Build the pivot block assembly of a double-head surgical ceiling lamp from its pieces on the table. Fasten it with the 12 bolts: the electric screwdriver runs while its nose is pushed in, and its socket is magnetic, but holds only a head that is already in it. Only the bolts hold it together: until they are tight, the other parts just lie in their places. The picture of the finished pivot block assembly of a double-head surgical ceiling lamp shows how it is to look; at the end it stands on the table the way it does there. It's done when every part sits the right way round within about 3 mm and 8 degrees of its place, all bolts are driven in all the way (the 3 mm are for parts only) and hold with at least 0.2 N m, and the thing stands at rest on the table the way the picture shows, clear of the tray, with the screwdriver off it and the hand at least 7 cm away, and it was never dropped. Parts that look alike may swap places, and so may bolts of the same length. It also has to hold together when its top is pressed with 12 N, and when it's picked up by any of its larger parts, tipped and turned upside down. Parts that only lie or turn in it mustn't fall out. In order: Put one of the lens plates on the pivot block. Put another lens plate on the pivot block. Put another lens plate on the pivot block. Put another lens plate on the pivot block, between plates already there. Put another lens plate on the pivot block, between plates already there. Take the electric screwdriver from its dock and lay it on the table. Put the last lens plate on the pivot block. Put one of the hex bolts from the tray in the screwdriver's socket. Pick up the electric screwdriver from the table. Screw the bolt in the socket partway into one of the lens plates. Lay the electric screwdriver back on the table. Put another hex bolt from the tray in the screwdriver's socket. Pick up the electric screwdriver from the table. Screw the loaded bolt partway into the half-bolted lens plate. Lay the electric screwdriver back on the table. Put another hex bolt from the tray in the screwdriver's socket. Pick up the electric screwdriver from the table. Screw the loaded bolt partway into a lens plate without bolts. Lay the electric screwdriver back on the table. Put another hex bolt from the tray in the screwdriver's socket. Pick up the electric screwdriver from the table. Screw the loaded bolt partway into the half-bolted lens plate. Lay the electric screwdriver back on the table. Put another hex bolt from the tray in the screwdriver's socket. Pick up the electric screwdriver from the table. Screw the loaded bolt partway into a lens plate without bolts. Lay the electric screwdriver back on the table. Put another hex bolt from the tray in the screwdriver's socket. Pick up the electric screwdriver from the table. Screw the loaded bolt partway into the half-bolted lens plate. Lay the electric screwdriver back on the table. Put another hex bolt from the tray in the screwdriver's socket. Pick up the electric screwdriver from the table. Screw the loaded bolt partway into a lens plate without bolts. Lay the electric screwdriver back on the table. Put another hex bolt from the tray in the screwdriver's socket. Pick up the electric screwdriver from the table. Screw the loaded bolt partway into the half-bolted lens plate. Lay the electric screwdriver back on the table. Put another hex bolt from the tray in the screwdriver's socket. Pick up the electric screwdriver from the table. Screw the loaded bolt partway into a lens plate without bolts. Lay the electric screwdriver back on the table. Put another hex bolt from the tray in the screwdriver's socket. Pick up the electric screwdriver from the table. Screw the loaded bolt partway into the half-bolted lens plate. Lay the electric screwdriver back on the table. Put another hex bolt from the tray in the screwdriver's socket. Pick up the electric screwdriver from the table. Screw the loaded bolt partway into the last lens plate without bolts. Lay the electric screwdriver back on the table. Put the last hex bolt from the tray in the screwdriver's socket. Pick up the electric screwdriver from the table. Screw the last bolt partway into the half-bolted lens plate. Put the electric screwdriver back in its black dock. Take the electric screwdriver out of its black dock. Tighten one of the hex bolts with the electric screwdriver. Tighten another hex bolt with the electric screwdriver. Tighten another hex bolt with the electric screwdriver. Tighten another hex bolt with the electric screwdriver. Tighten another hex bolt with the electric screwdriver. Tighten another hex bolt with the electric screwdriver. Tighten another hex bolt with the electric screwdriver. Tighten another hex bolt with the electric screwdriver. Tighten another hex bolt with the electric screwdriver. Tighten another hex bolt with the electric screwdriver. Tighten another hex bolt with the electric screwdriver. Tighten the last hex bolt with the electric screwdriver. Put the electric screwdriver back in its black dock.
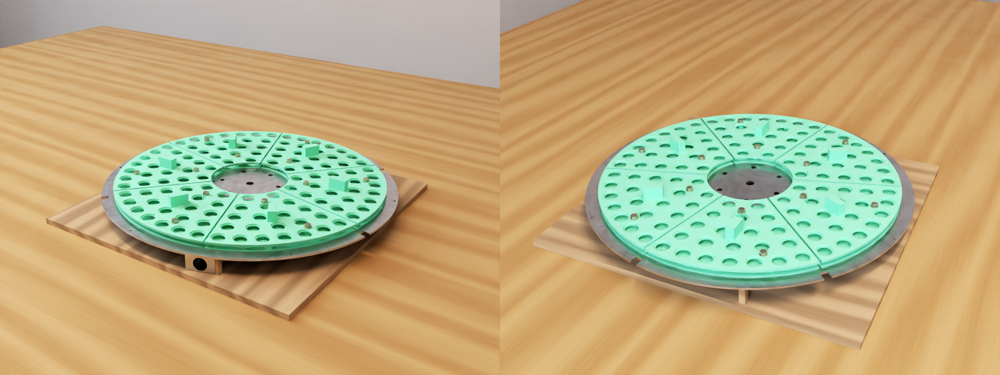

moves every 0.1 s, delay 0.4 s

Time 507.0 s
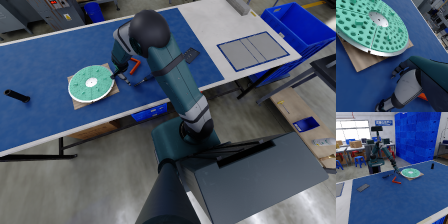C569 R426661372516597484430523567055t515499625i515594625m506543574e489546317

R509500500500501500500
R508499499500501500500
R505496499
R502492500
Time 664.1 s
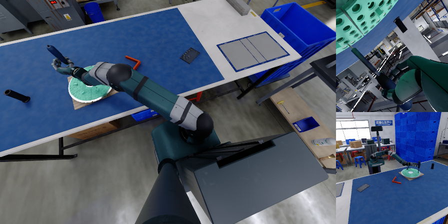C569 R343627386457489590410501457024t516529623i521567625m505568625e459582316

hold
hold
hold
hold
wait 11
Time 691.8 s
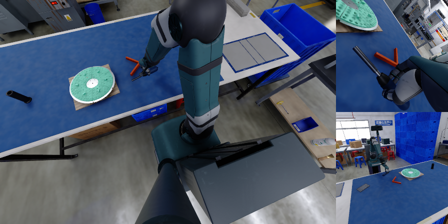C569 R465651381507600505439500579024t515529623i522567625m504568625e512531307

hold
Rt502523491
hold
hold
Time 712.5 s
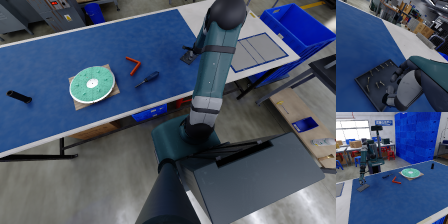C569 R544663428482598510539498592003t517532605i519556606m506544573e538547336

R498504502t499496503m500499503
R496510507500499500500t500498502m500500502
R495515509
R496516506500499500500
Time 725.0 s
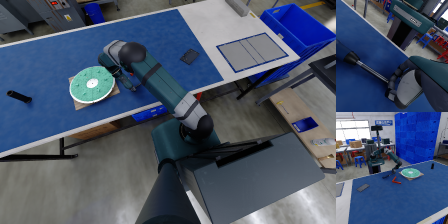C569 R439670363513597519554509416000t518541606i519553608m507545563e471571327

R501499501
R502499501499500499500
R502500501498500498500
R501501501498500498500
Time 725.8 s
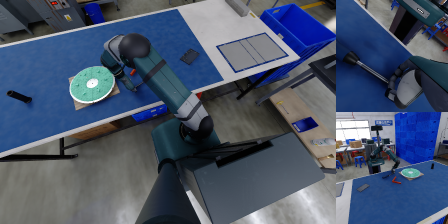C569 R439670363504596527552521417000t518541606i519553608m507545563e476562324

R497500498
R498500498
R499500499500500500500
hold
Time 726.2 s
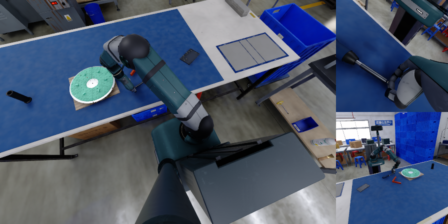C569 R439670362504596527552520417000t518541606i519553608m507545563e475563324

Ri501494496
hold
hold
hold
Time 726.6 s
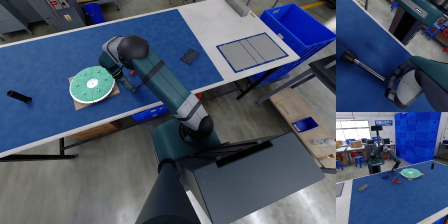C569 R438670362505596527552521417000t518541606i519553608m507545563e474564323

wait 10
R501500499
R505501497
R508502495
R508501498
R504500503
R501500505
R499500504
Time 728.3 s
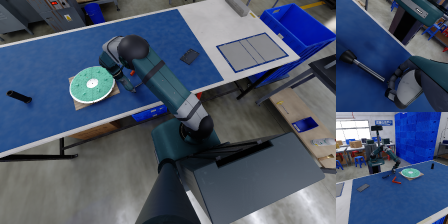C569 R438670361505596527552521417000t518541606i519553608m507545563e475563323

R498500503500500500500
R498500503
R497500500
R496499498
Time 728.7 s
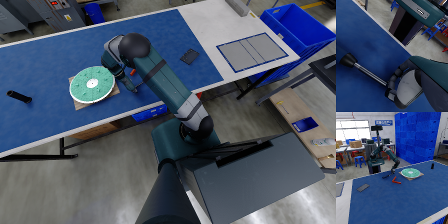C569 R440670362504596526552520417000t518541606i519553608m507545563e476562324

R494499500
R494499504
hold
hold
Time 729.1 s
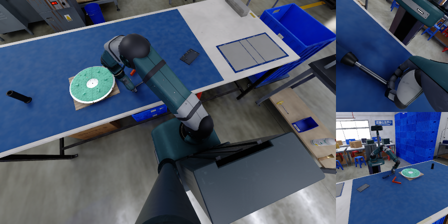C569 R439670363504596526552520417000t518541606i519553608m507545563e475563324

hold
hold
hold
hold
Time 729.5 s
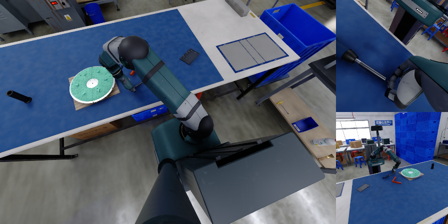C569 R437670363505596526552520417000t518541606i519553608m507545563e474565324

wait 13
R501499501501500501500
R503498502502500503500
R505498502502500503500
R504499501
R502500501
R501501501t502506497
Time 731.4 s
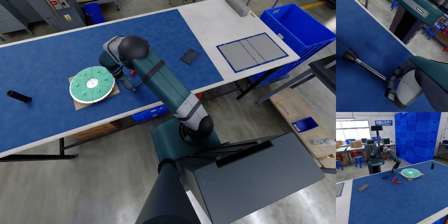C569 R438670364503596527552522417000t518541606i519553608m507545563e474564324

R501501501498500498500
R500501501496500495500
R500501501493500492500
R500500501492500491500
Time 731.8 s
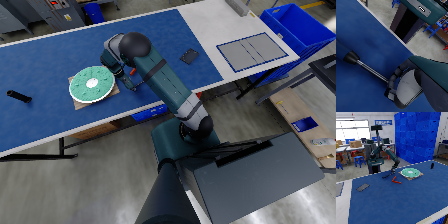C569 R439669364501596529551524418000t518541606i519553608m507545563e476562324

R500500501491499491500
R500501501491499491500
R500501501491499491500
R500501501492499491500
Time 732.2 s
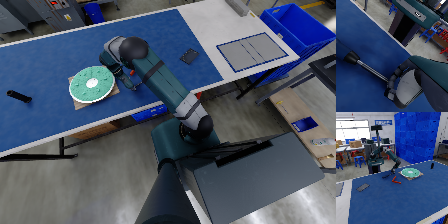C569 R439670364509597522553514416000t519541606i519553608m507545563e474566326

R500501501494500493500
R500501501496500495500
hold
R501500500500500500500
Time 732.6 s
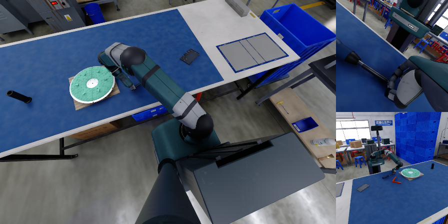C569 R439670364522597509555496416000t519541606i519553608m507545563e470577329

R501499500501500502500t501507496
R501499500502500502500
hold
R500501499
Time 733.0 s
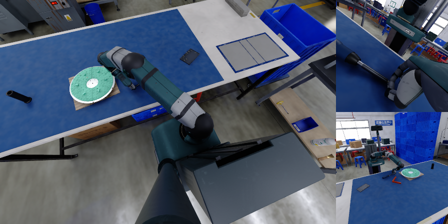C569 R440670364528596504554488417000t519541606i519553608m507545563e468585331

R498501498
R497500498
R497500498
R498500498500499500500
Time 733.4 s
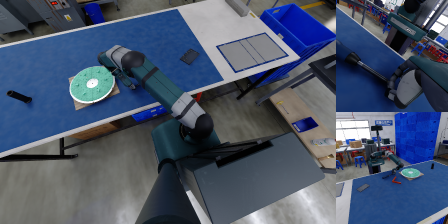C569 R440670364526596506554491417000t519541606i519553608m507545563e469583331

hold
hold
R500500500
hold
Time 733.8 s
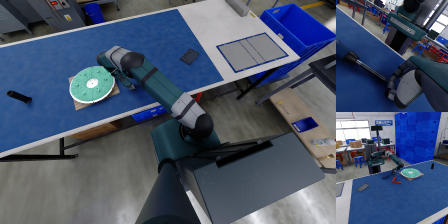C569 R439670363526596506555491417000t519541606i519553608m507545563e468583330

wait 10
R502499501499500499500
R504498503498500498500
R504499503498500498500
R503500502499500499500
hold
R501500501500500500500
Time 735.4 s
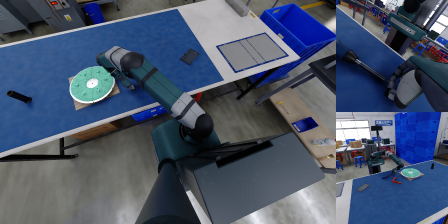C569 R439670363527596505555490417000t519541606i519553608m507545563e468584331

R502501501502500502500
R502500500505501505500
R502499500507501507500
R501499500508501509500
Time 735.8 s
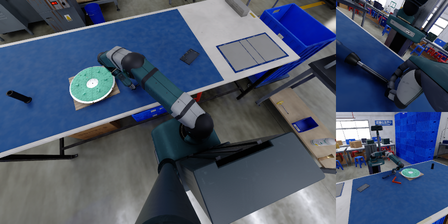C569 R440670364528596504555488417000t519541606i519553608m507545563e468585331

R502499500509501510500
R502499500509501510500
R502499500508501509500
R501499501508501509500
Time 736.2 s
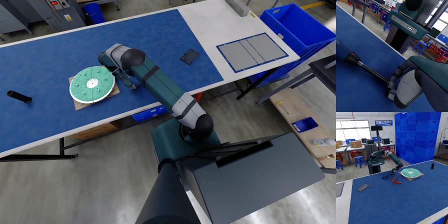C569 R440670364522597509554496416000t518541606i519553608m507545563e470579330

R501498501506500507500
R502499500504500505500
R502500501
R502499501500500500500
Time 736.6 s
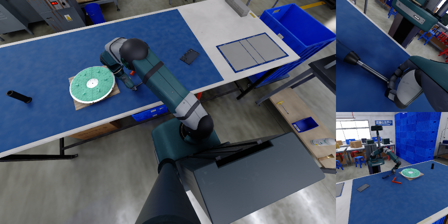C569 R440670365509597522553514416000t518541606i519553608m507545563e474567327

R501499501498500498500
hold
R499501500499500499500
hold
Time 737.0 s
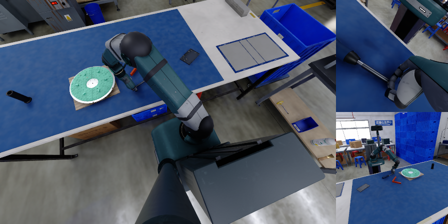C569 R440670365502596528551523417000t518541606i519553608m507545563e477562324

R498500499
R497500498500499499500
R497500497
R498501498
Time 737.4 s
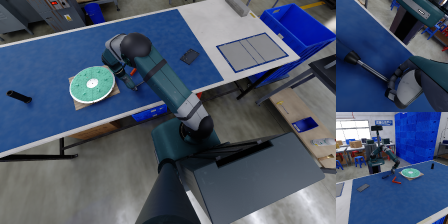C569 R440670365504596526551521417000t518541606i519553608m507545563e476563325

R499500499
hold
hold
hold
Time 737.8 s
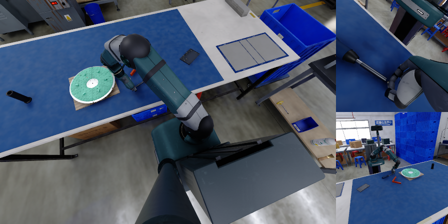C569 R439670364504596526552520417000t518541606i519553608m507545563e475564325

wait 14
R503501498500500500500
R508501495
R510501496
R507500500
R503500504
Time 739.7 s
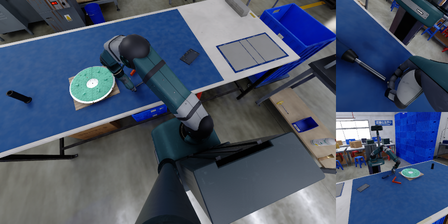C569 R439670364504596526552520417000t518541606i519553608m507545563e475564325

R500500505500500500500
R498500503
R496500500
R494499500
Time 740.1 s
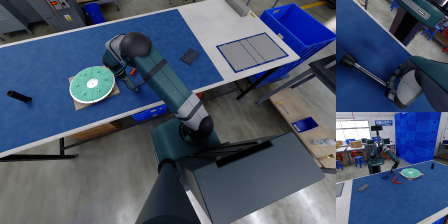C569 R442670363504597526552520417000t518541606i519553608m507545563e476562324

R493498503
R495499504
hold
hold
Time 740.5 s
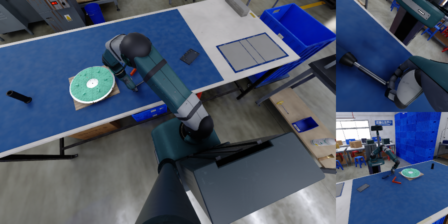C569 R441670364504596526552520417000t518541606i519553608m507545563e476563325

hold
hold
hold
hold
hold
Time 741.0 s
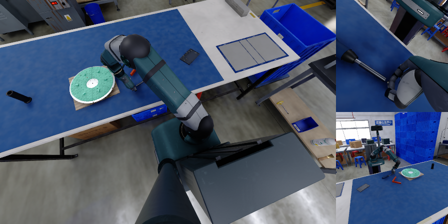C569 R439670365504596526552520417000t518541606i519553608m507545563e475564325

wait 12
R502499502501500502500
R504499503502501503500
R505499503502501503500
hold
R501500501
R501500501
R501500501497500497500
R501500501494500494500
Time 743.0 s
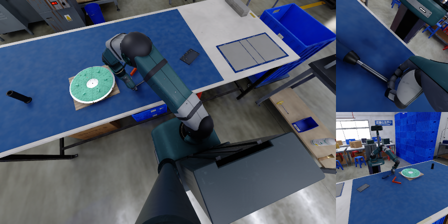C569 R440669366501596528550524417000t518541606i519553608m507545563e477562325

R500501501492499492500
R500501501492499491500
R500501501491500490500
R500501501491500490500
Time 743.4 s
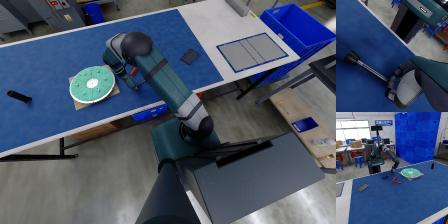C569 R440669366502596527551522417000t518541606i519553608m507545563e477563326

R499501500492499491500
R499501500492499492500
R500501500494499494500
R500501501496499496500
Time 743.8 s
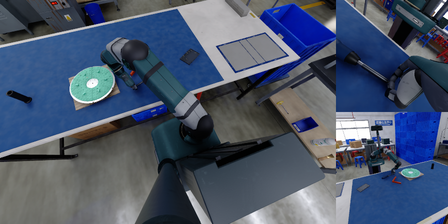C569 R441670366515598515553505415000t518541606i519553608m507545563e473572329

R501500500499500499500
R501500500501500501500
R501499500502500502500
hold
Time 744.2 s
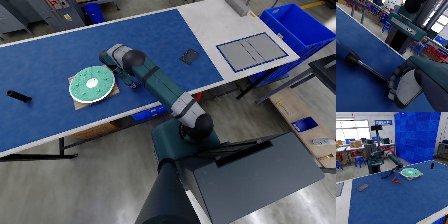C569 R441670366526597505554490416000t518541606i519553608m507545563e470583332

R500500500501500501500
R499500499
R498500498
R497500498
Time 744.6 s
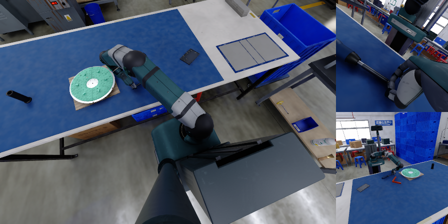C569 R441670366525597504554490416000t518541606i519553608m507545563e470583332

R497500498500500500500
R498499498
R499500499500500500500
R499500500
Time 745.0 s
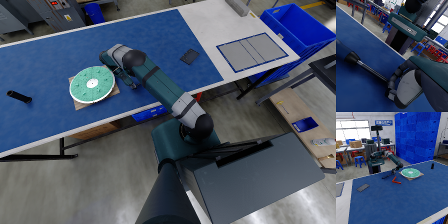C569 R441670366525597506554491416000t518541606i519553608m507545563e469582332

R500500500
hold
hold
hold
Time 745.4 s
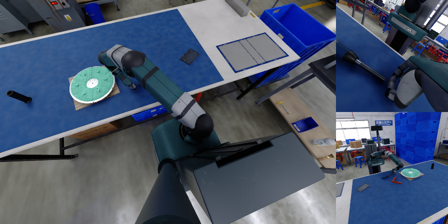C569 R440670365525597506554491417000t518541606i519553608m507545563e469583331

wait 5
Ri501495497
hold
hold
hold
R501500501499500499500
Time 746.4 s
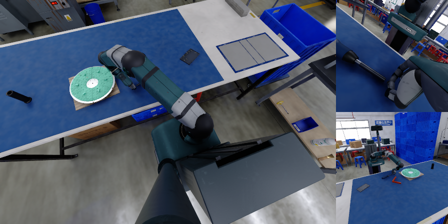C569 R440670365525597506554491417000t518541606i519553608m507545563e469583331

R504500502497500498500
R505501503
R504501503
hold
R501501501500500500500
